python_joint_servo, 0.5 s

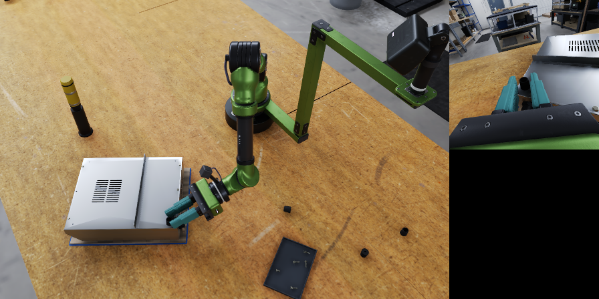R joints -47 44 6 116 -140 82 -44, 438 261 85, 96 -12 -25, -13 -99 0, 25. Camera 634 804 997, -36 -55 -75, -83 56 -1
arm.servo_j([-0.814, 0.769, 0.097, 2.027, -2.444, 1.431, -0.761])
arm.gripper.move(0.025)

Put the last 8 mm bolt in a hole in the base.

arm.servo_j([-0.812, 0.736, 0.100, 2.035, -2.428, 1.417, -0.779])
